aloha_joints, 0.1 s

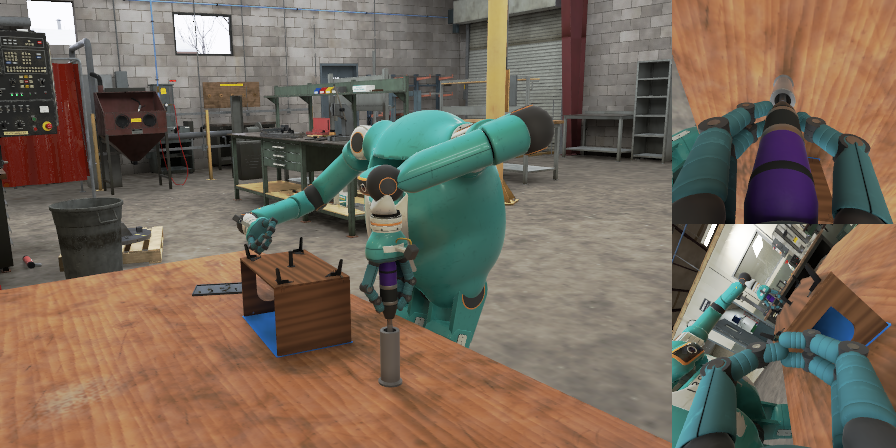R joints 13 53 -17 95 -35 62 -134, 399 -192 940, 17 99 0, 61 -10 -79, 0, tips 0 -4 128, 12 4 130, -12 4 130. L joints 83 88 -88 99 -81 72 27, 431 421 926, -1 1 -100, 100 0 -1, 22, tips 0 20 144, 12 -20 146, -12 -18 146. Torso joints 485. Base. Camera 1099 1338 1319, -51 -84 -20, -85 52 -3
[1.446, 1.534, -1.529, 1.730, -1.416, 1.259, 0.479, 0.17, 0.000, 0.020, 0.144, 0.012, -0.020, 0.146, -0.012, -0.018, 0.146, 0.233, 0.934, -0.300, 1.662, -0.603, 1.081, -2.335, 0.00, 0.000, -0.004, 0.128, 0.012, 0.004, 0.130, -0.012, 0.004, 0.130, 0.485, 0.000, 0.000, 0.000]

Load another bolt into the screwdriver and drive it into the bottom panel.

[1.492, 1.558, -1.497, 1.733, -1.385, 1.336, 0.470, 0.05, 0.000, -0.010, 0.129, 0.012, 0.005, 0.136, -0.012, 0.004, 0.136, 0.232, 0.933, -0.301, 1.660, -0.603, 1.083, -2.336, 0.00, 0.000, -0.002, 0.127, 0.012, 0.001, 0.128, -0.012, 0.002, 0.128, 0.486, 0.000, 0.000, 0.000]
